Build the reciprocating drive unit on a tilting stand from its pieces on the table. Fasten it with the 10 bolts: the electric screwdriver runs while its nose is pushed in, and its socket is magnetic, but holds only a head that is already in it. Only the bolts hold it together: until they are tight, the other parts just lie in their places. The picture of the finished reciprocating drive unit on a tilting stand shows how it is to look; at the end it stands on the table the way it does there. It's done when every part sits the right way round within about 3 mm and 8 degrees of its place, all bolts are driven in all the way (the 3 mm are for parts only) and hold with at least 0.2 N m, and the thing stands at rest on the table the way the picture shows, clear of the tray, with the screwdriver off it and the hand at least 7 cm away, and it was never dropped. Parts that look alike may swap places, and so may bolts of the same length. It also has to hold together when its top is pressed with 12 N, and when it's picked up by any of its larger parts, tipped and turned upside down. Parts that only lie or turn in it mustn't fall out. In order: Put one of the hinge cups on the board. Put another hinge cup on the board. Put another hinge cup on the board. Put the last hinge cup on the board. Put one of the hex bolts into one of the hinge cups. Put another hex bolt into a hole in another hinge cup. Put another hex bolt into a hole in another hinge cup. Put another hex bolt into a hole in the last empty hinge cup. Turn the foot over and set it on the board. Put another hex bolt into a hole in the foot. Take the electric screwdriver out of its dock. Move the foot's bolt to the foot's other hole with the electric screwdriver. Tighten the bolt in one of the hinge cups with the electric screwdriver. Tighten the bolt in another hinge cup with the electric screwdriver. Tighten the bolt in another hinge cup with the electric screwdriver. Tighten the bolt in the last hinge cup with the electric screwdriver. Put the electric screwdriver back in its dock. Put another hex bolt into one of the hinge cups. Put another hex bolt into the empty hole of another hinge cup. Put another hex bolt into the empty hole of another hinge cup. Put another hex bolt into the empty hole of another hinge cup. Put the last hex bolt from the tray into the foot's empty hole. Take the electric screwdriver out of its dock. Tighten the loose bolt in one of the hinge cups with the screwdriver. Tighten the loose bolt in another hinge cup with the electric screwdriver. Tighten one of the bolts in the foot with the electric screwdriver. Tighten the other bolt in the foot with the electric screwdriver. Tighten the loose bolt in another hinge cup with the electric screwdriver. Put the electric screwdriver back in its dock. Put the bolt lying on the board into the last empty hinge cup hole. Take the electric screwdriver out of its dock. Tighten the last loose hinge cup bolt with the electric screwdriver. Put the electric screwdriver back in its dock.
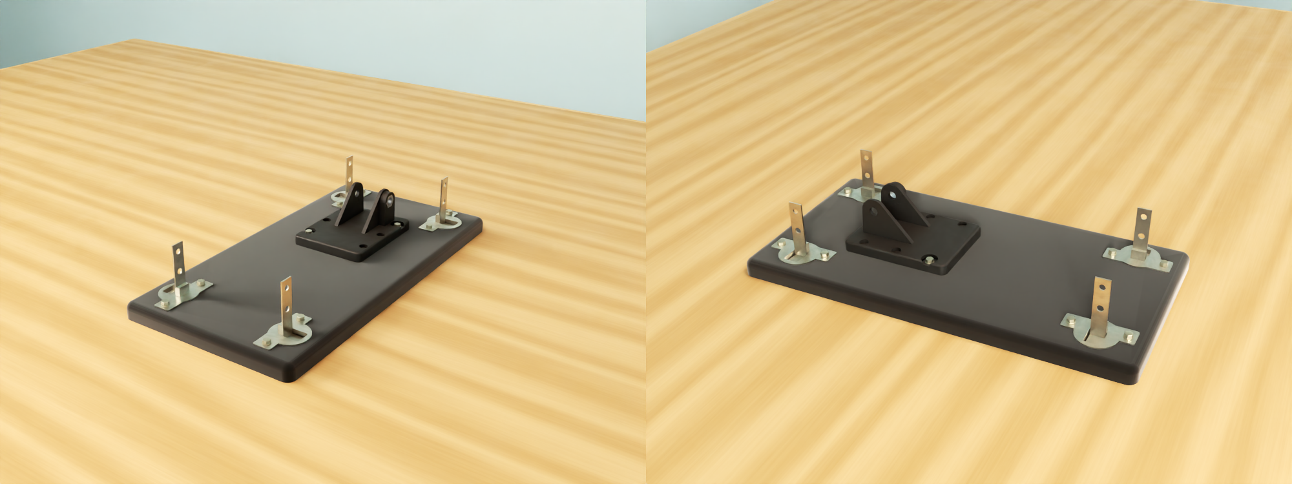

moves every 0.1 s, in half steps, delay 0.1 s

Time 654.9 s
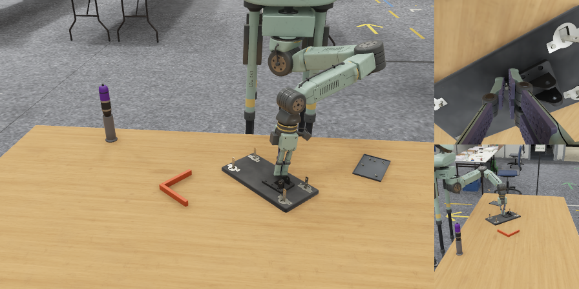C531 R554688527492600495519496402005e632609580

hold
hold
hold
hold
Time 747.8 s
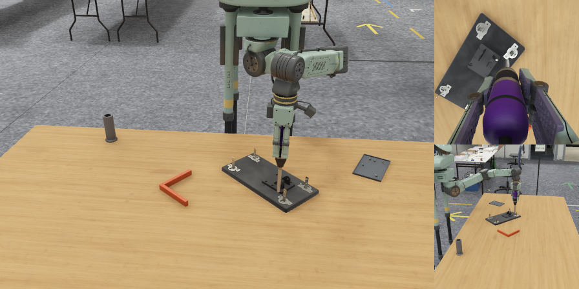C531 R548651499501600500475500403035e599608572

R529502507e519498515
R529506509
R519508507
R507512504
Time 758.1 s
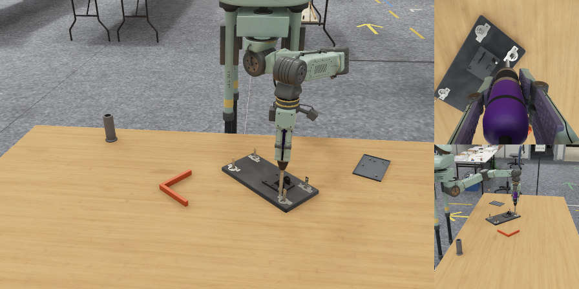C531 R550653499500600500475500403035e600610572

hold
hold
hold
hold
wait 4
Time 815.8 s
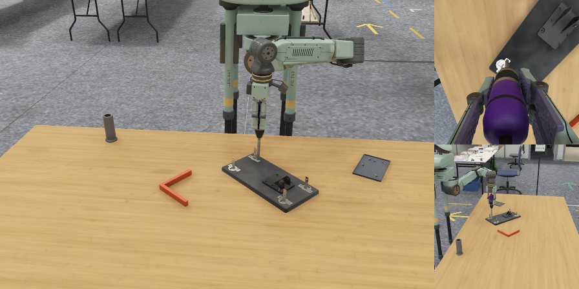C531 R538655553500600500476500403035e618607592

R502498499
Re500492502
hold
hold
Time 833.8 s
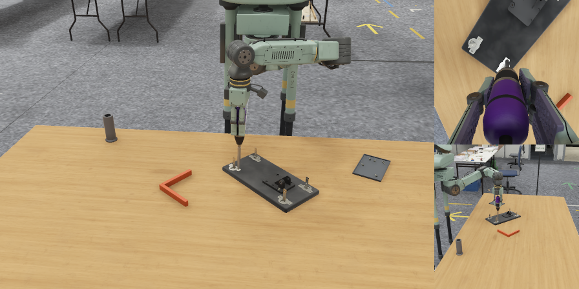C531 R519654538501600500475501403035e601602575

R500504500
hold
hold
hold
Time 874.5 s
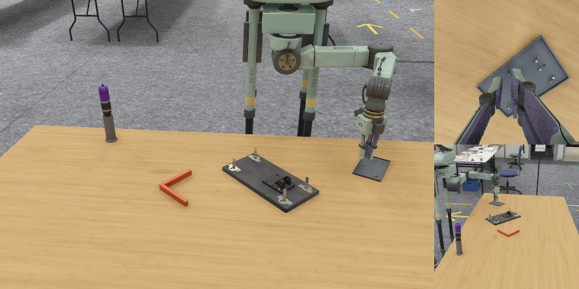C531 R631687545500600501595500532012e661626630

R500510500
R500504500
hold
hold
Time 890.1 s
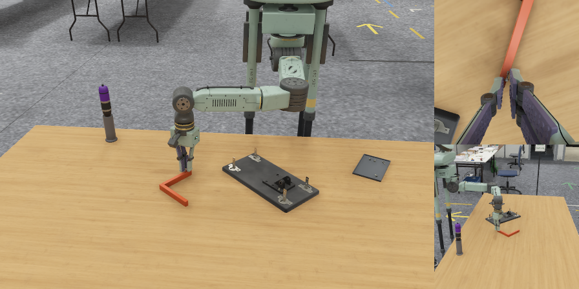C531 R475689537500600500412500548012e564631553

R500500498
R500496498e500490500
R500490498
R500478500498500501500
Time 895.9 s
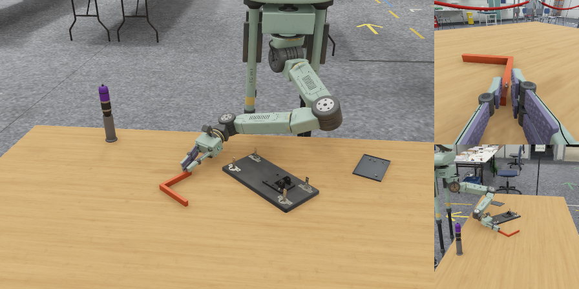C531 R476691538441526424421500561013e596652559

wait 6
R500500498500500500487
hold
hold
hold
hold
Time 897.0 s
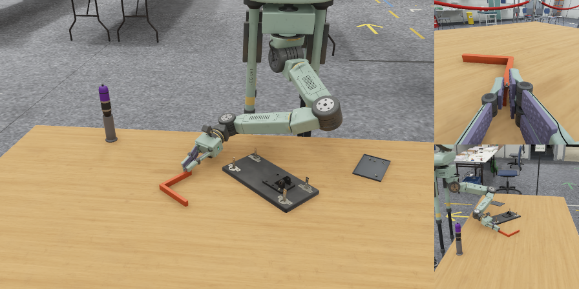C531 R476691538441526424421500561006e596652559

hold
hold
hold
hold
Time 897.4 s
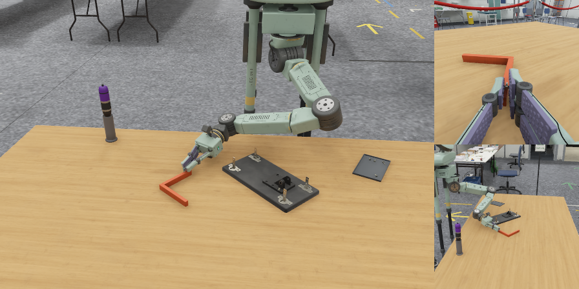C531 R476691538441526424421500561006e596652559

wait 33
R500498500
R500494500
R500482500
R500468500502500499500
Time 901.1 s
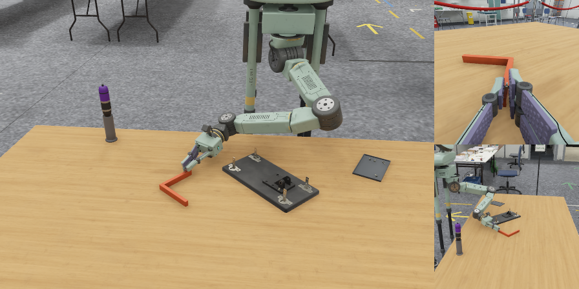C531 R476688538441526424421500561006e596651559

R511460497508500494500
R527456490517500488500
R547458485527502482500
R560462482535504474500
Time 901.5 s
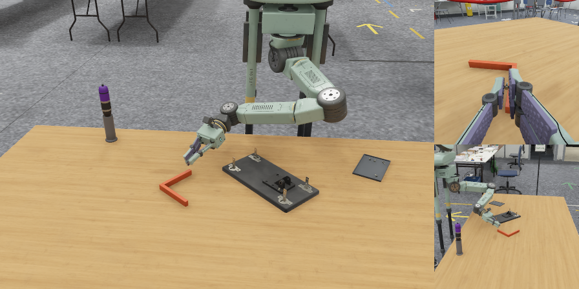C531 R483680535444542429421500562006e602639558

R569462478542502471500
R570460476548500473500
R573462473553492478500
R574468477555484485500
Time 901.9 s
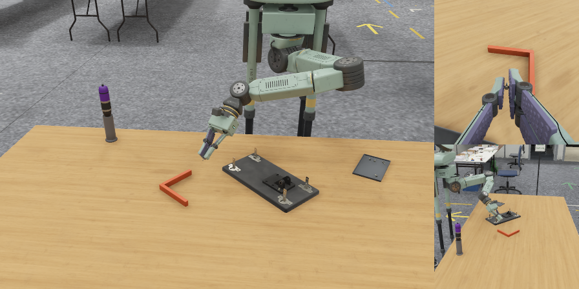C531 R495673531453568444420495560006e612611564

R578478476559474488500e525438533
R581488473561468488500
R580498474558466483500
R584502477556464481500
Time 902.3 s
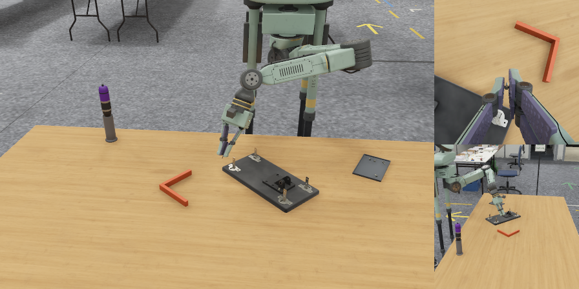C531 R511670526470590469409483538006e616603569

R583502479553462478500
R586502476554460474500e474494487
R585500474548460473500
R581500473540460473500
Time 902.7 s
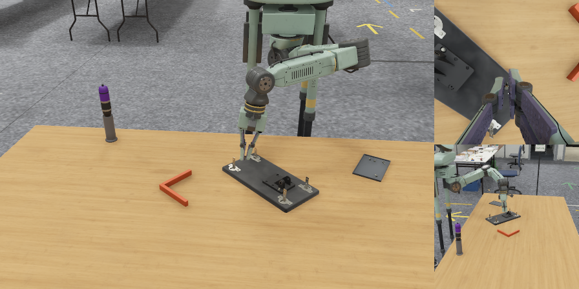C531 R530669521491600501400491503006e613602567

R585502472530458477500e483494494
R588502470518456484500
R592502471507454487500
R591502473502456490500e539512518
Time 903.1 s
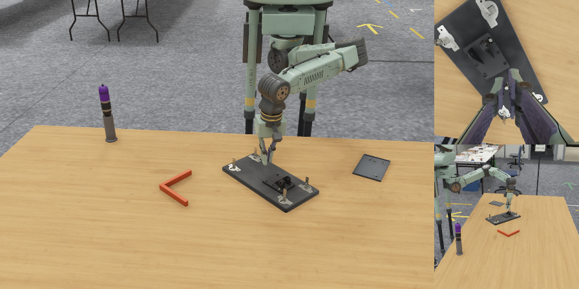C531 R547669515500599512404503473006e613601568

R585508472500458492500
R582512469501456494500
R578516470499458494500
R581518471499456494500
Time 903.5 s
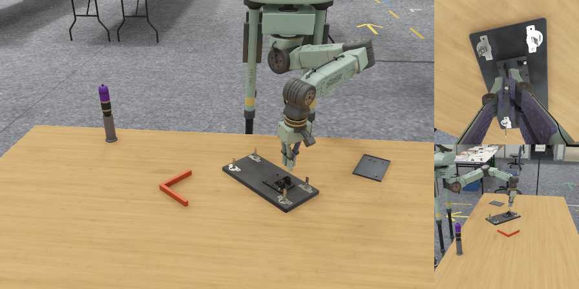C531 R562671509500599512415506448006e620604571

R574522475499460496500
R563524478499464496500e516506510
R543532484499474496500
R528542488501484496500
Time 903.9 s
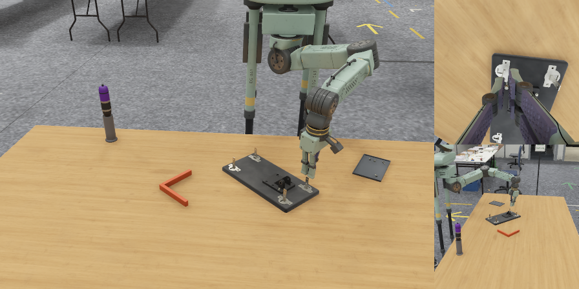C531 R575676504500599512431509428006e624606573

R512546495500494498500
R505542497
R500526500e502508499
R500512500
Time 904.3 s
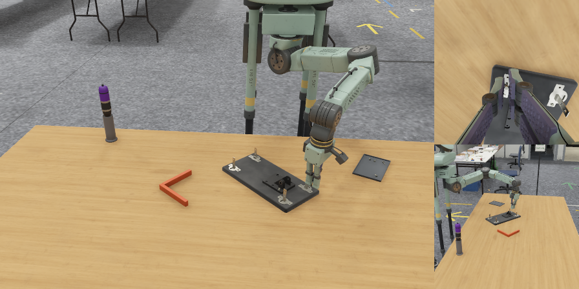C531 R577684504500599512433509426006e624611572

hold
R500502502
hold
hold
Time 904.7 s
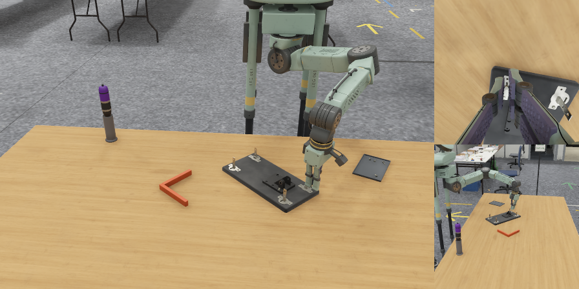C531 R577685504500599512433509426006e624611572

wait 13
R500500500500500502500
R499504504497500503500
R499508506
R499512504498500501500
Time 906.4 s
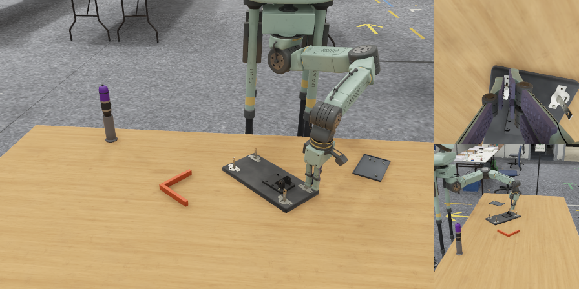C531 R576685505499599511433507426006e626611573

R498512501
R500512500
R500510500
R500508500
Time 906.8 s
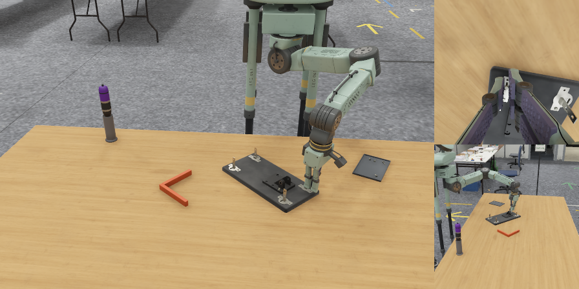C531 R576688505499599511433507426006e626612573

hold
R500502500
R500502500
hold
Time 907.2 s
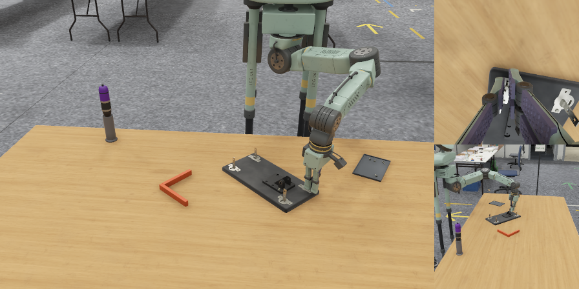C531 R576689505499599510433507426006e626613573

R500502500
R500502500
R500504500
hold
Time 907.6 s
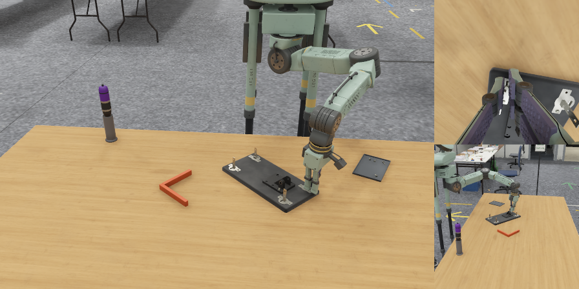C531 R576689505499599510433507426006e626613573

R500500500
R500498500
hold
hold
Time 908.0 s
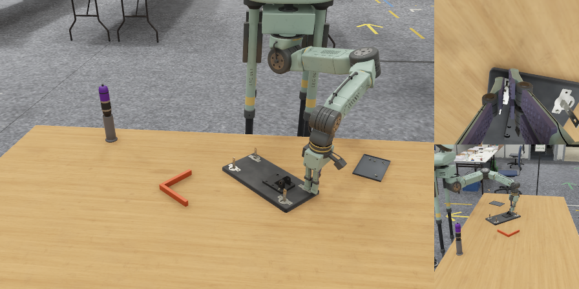C531 R576689505499599510433507426006e626613573

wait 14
R500502500
R502504499
R502504499
hold
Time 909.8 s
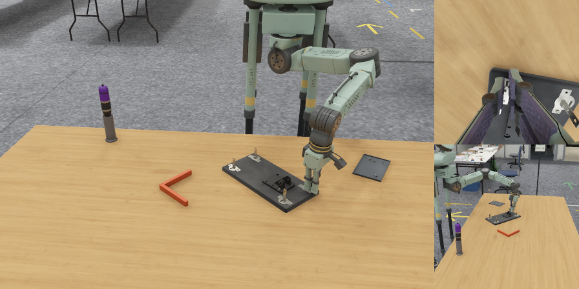C531 R577689505499599510433507426006e626613573

R500504498
hold
R500502498
R500498500
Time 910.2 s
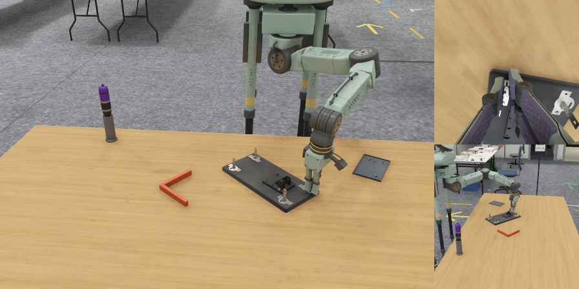C531 R577689504499599511433507426006e626613573

hold
hold
hold
R500500502
hold
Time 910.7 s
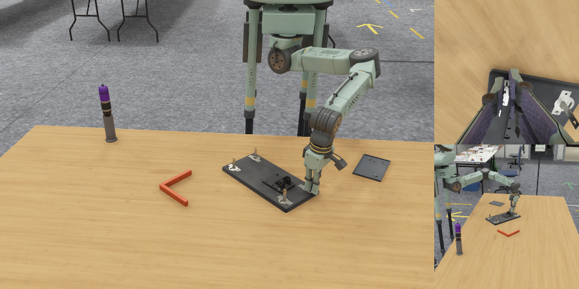C531 R577689504499599510433507426006e626613573

R502500500
hold
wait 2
R500500500
hold
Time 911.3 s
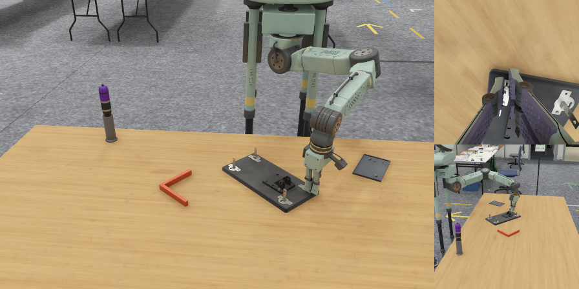C531 R577689504499599510433507426006e626613573

hold
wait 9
R500502500
R500504500
hold
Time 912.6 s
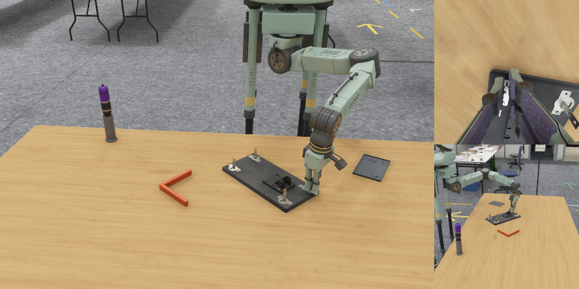C531 R577689504499599510433507426006e626614573

R500504500
hold
R500504500
R500504498
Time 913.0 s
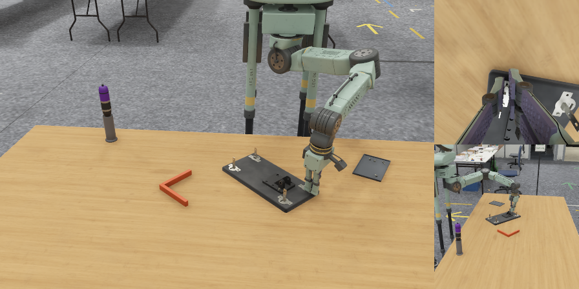C531 R577690504499599510433507426006e626614573

hold
R502502500
R502502500
hold
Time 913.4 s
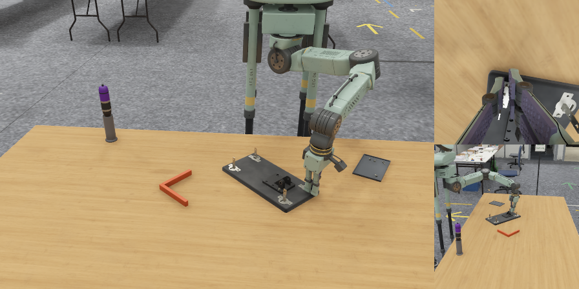C531 R577690504498599510433507426006e626614573

hold
hold
hold
hold
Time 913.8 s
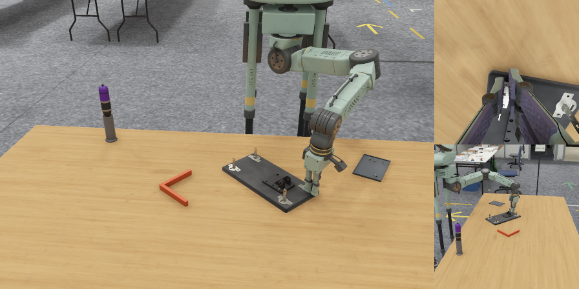C531 R577691504498599510433507426006e626614573

hold
hold
hold
hold
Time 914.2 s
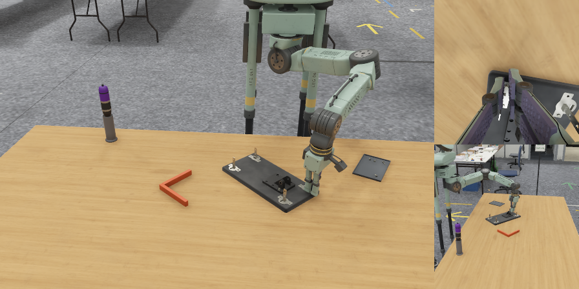C531 R577691504498599510433507426006e626614573

hold
hold
hold
hold
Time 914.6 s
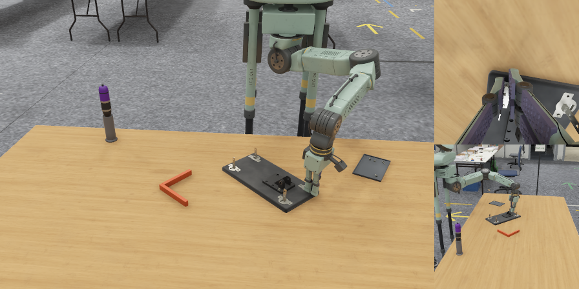C531 R577691504498599510433507426006e626614573

hold
hold
hold
hold
hold
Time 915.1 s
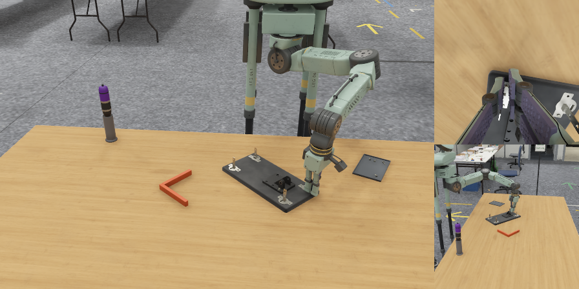C531 R577691504498599510433507426006e626614573

hold
hold
hold
hold
